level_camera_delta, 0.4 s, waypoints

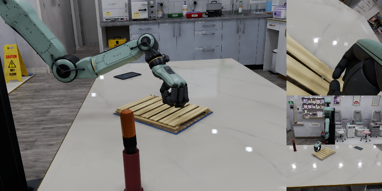R 95 388 1000, -7 99 -11, 70 -3 -72, 0, tips 22 45 128, 24 69 131, 8 52 89, -13 48 79. Base. Camera 445, -2 32 95, 100 5 0

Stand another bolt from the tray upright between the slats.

R461502652502463498500t500501500i500500500m500500500r500500500 B500500500
